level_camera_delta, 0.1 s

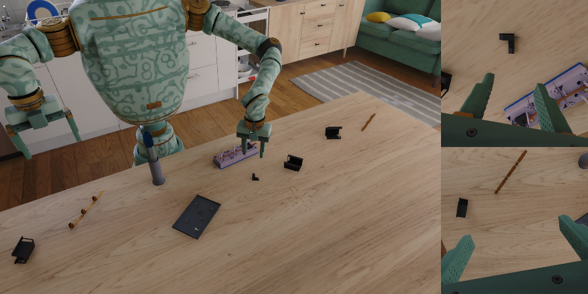R -457 440 582, 0 100 0, 84 0 55, 110. L 84 670 791, -1 100 0, -94 -1 33, 52. Base. Camera 1517, -3 63 78, 100 5 0

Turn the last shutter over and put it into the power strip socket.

R500500500500500500500 L500506476499482499500
